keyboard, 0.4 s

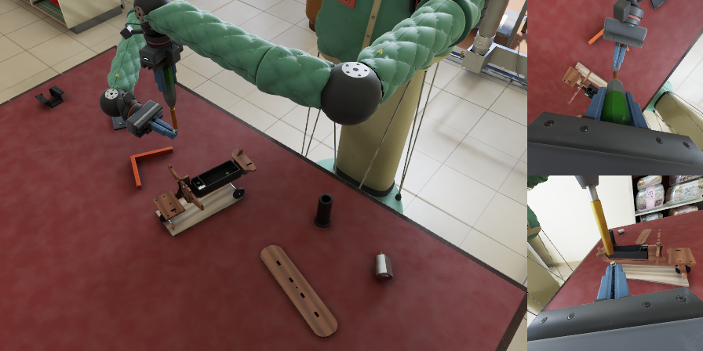R -264 914 987, 86 16 -48, -49 0 -87, 3. L -248 730 979, -1 100 0, 48 0 88, 33. Camera 1057, 0 74 67, 100 0 0

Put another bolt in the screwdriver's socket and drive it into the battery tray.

R> d4 r2 s2 l1 x2 L> x13
